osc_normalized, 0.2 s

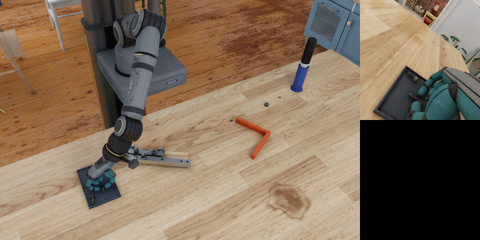R 513 -301 4, 15 -3 -99, -18 -98 0, 6, tips 15 26 90, 15 53 92, 5 37 62. Base. Camera 1116 -384 846, -62 36 -70, 49 87 1

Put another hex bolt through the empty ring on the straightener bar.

[-0.001, 0.003, -0.017, 0.000, 0.000, 0.000, 0.83, 0.000, 0.000, 0.000, 0.000, 0.000, 0.000, 0.000, 0.000, 0.000, 0.000, 0.000, 0.000]
